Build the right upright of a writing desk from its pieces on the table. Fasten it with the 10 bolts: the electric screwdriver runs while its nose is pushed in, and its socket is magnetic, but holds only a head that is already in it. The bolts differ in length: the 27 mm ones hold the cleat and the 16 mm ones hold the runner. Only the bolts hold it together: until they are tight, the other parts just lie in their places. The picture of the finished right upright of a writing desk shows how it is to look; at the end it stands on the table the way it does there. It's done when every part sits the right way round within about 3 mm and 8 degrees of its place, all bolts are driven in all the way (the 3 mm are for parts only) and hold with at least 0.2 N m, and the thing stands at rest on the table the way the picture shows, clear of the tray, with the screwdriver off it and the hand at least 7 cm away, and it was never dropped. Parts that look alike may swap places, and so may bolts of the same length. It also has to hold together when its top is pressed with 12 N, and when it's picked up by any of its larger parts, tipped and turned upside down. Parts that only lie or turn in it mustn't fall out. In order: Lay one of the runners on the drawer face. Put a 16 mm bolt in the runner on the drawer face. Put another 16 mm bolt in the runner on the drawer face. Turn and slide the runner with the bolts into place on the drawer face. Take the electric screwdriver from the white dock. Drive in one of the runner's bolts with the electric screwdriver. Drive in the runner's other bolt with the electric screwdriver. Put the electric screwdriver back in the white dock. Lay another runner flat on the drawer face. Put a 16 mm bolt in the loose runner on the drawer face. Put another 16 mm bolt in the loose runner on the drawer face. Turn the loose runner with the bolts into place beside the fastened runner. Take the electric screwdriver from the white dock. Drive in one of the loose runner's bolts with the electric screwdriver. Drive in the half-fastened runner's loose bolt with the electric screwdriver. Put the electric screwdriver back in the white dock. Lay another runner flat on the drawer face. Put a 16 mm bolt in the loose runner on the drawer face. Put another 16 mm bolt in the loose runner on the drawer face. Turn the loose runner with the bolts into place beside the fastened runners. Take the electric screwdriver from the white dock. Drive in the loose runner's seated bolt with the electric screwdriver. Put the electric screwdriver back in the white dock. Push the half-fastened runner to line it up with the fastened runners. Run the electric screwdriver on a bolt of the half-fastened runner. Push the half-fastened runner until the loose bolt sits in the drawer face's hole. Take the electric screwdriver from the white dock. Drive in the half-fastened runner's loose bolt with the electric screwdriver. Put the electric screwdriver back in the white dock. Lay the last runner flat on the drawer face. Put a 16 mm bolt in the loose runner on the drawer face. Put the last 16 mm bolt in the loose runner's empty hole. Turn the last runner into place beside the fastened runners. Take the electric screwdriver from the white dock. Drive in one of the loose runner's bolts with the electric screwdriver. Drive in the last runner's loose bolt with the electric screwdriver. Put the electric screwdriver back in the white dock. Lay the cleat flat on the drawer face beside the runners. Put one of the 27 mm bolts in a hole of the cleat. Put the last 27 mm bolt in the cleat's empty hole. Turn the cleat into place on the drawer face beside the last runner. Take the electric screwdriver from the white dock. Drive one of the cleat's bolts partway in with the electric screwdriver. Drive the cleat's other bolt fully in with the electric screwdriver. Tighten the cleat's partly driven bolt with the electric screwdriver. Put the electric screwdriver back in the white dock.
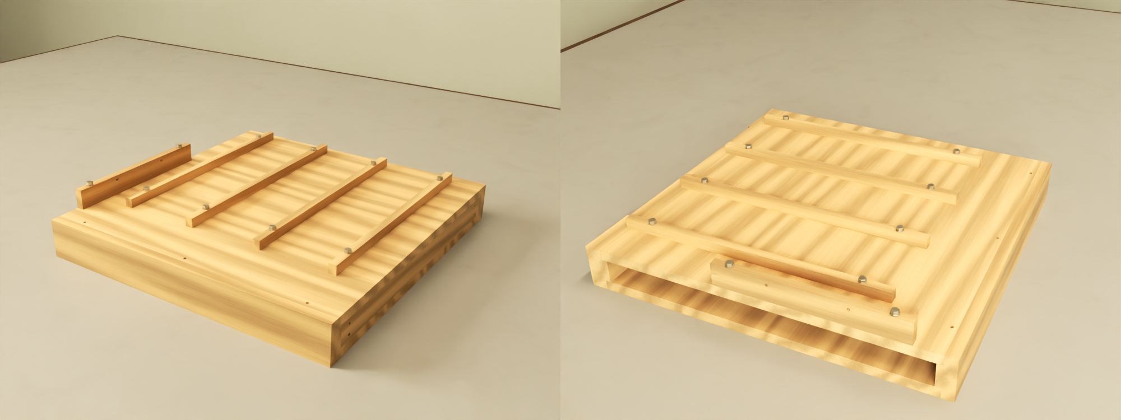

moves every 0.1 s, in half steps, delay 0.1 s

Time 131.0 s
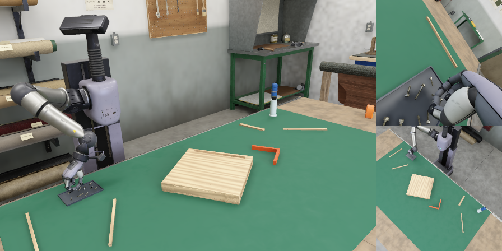C522 R385660495500600501437501423000t515533590i516544591m506537558r492535551e341569525

R502486501
R502458501
R504428499500498500500e472478519
R507406496499494502500
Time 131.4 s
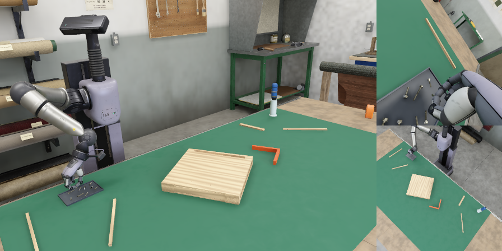C522 R385656495500600501437501423000t516533590i516544591m506537558r492535551e341568525

R516410488499486504500
R524436480500478508500
R530466472502470510500
R535486466503466512500
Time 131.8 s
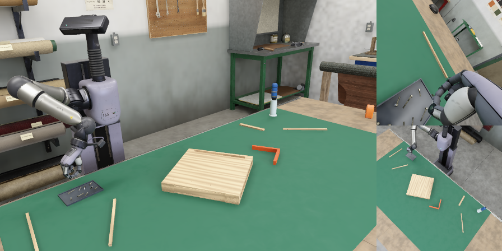C522 R387644493498600500443499418000t516533590i516544591m506537558r492535551e337563529

R536494464500466510500e525500492
R538496464500464510500
R536496464500464510500
R536496464500464510500
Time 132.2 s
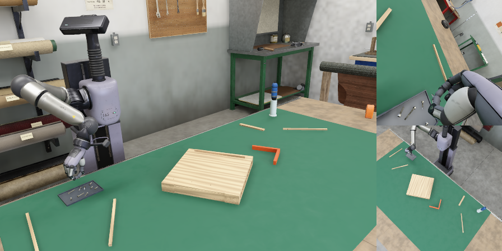C522 R393643487492600501460497409000t516533590i516544591m506537558r492535551e341562528

R536496464500464510500
R539496466500464510500
R539496466500464510500
R537496466500464510500t499502499
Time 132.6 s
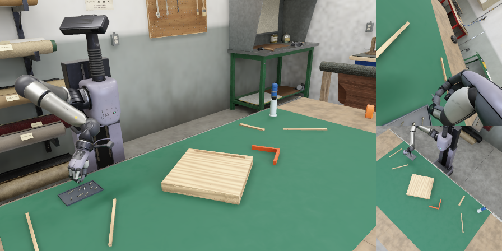C522 R398643481486599499478496402000t516533590i516544591m506537558r492535551e346562527

R536496464500466510500
R534496465500466510500
R534496465500464510500e518512491
R534496465500464510500
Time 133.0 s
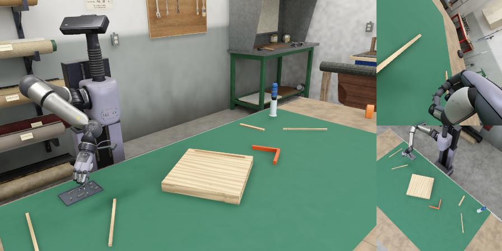C522 R404642475481598497497496400000t515533590i516544591m506537558r492535551e350562526

R534498465500464510500
R534498465500464510500
R537498466500464510500
R537496466500464510500
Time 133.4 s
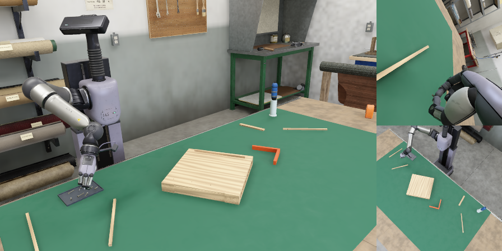C522 R409642469476597493517497402000t515533590i516544591m506537558r492535551e354564525

R537496468500466510500
R534496471500468508500
R529498476500474506500
R519496485499482504500
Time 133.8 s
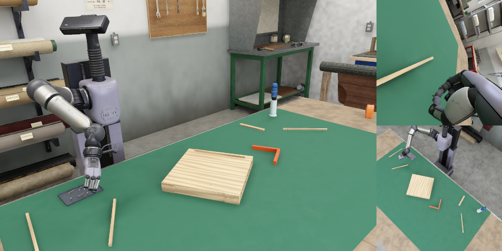C522 R414642464472595489535499406000t515533590i516544591m506537558r492535551e358566524

hold
hold
hold
hold
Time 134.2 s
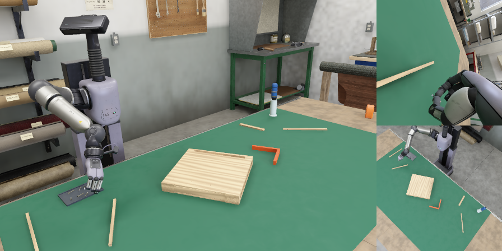C522 R416642462472595487541500409000t515533590i516544591m506537558r492535551e359567523

hold
B500500501
R500498502t501502499 B498500510
B495501525
B492501541
B489501554
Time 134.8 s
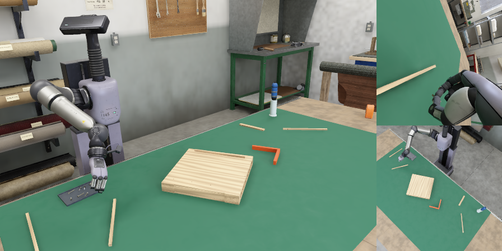C522 R421642464472595486544500410000t515533590i516544591m506537558r492535551e362567524

B487501563
B487502568
B487502568
B488501562
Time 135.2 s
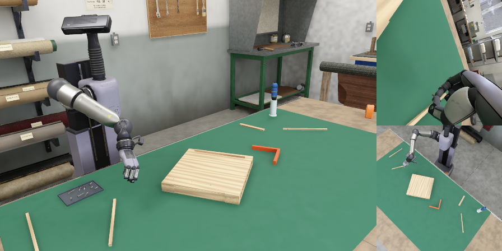C522 R447642479475595481559500419000t515533590i516544591m506537558r492535551e378567527

B490501552
B493501539
B495501524
B498501511
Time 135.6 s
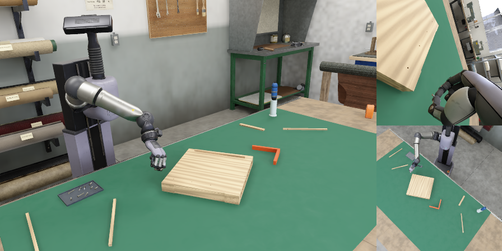C522 R467642496479595478571500430000t515533590i516544591m506537558r492535551e392567532

B498501513
B495502527
B492504543
B490506556
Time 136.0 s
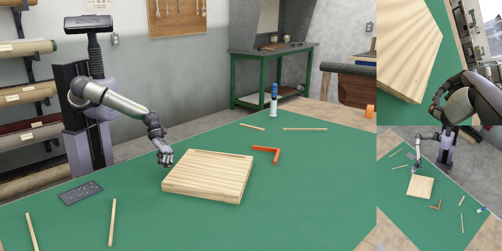C522 R474642502480595477575500434000t515533590i516544591m506537558r492535551e396567534

B489507564
B488507568
B488506567
B489506562
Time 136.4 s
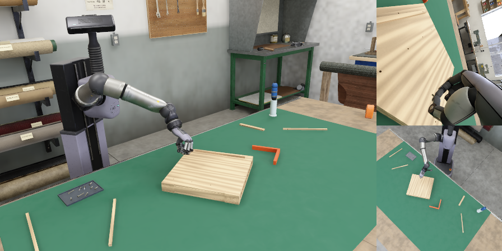C522 R493642528484595473586500449000t515533590i516544591m506537558r492535551e411567545

B491505551
B494504538
B497502522
hold
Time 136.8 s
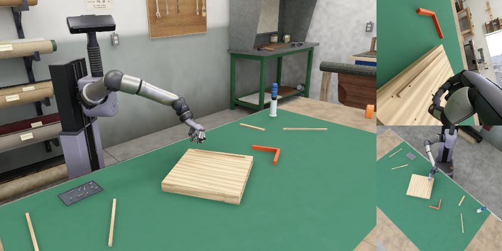C522 R506642552489595471593500463000t515533590i516544591m506537558r492535551e422567556

hold
hold
hold
hold
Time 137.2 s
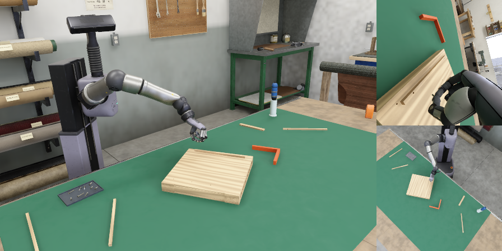C522 R507642554489595471593500464000t515533590i516544591m506537558r492535551e423567557

hold
hold
hold
hold
Rt500502499
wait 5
R499506506497500501500
R500520512493500503500
R501530514487500506500
R503534511481500508500
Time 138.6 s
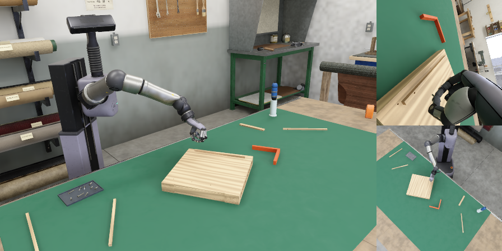C522 R507643555489595470593500464000t515533590i516544591m506537558r492535551e424567558

R502532508479500508500
R503526507479500508500
R501520505482500506500
hold
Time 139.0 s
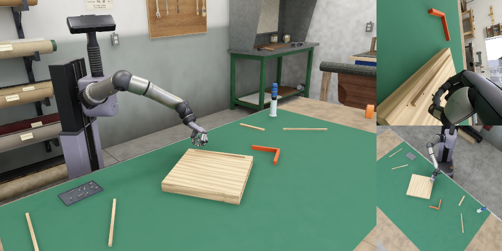C522 R507648555485591460593500464000t515533590i516544591m506537558r492535551e429569563

hold
hold
hold
R498498503
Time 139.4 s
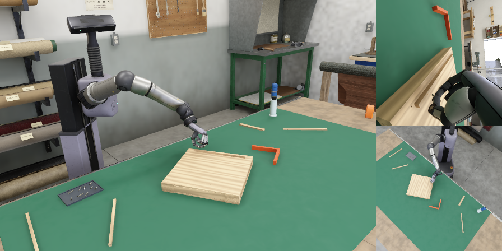C522 R507650556484588456593500464000t515533590i516544591m506537558r492535551e431569565

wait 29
R499498502496500502500
R501498503490498505500
R501500503480498509500
R501500505474498512500
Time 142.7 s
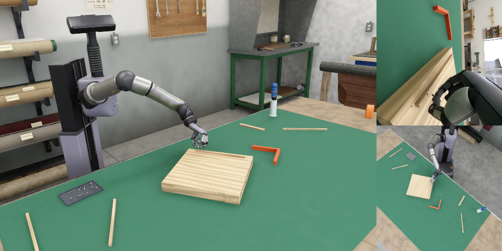C522 R507650556483588455593500464000t515533590i516544591m506537558r492535551e431569566

R500498507471498513500
R500498507470498515500
R500498507470496515500
R501498505468498514500e523518535
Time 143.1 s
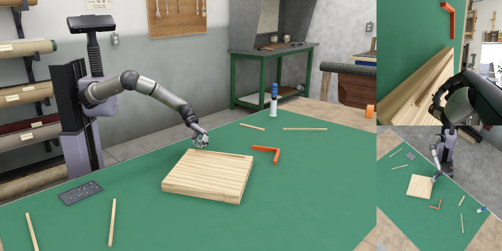C522 R507650556478579443594502466000t515533590i516544591m506537558r492535551e435570571

R500500507467498515500
R500500507468498514500
R500500507469496516500
R500500504470498515500t499502499
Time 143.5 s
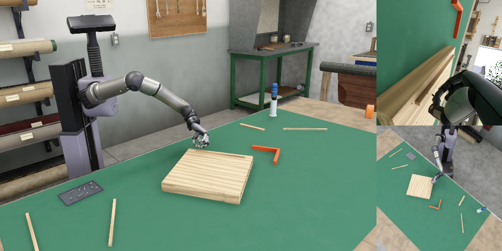C522 R508649556473566430594504466000t515533590i516544591m506537558r492535551e439573577

R500500504468498514500
R500502504468498514500
R499502506468498514500
R499502506468498514500
